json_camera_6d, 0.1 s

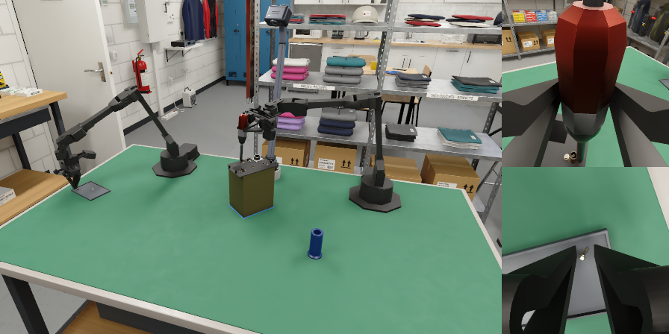R -761 81 1424, 1 88 47, -70 -33 63, 14. L -30 -141 1219, -74 50 -44, -65 -38 66, 33. Camera 1507, 0 -89 -45
{"right": {"position": [-0.761, 0.081, 1.424], "rotation": [-0.715, 0.332, -0.615, -0.699, -0.329, 0.635], "gripper": 0.014}, "left": {"position": [-0.030, -0.141, 1.219], "rotation": [-0.167, -0.777, -0.607, -0.648, -0.378, 0.661], "gripper": 0.033}}

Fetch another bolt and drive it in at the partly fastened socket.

{"right": {"position": [-0.761, 0.081, 1.423], "rotation": [-0.715, 0.332, -0.615, -0.699, -0.329, 0.635], "gripper": 0.014}, "left": {"position": [-0.030, -0.141, 1.218], "rotation": [-0.168, -0.775, -0.609, -0.649, -0.379, 0.660], "gripper": 0.022}}
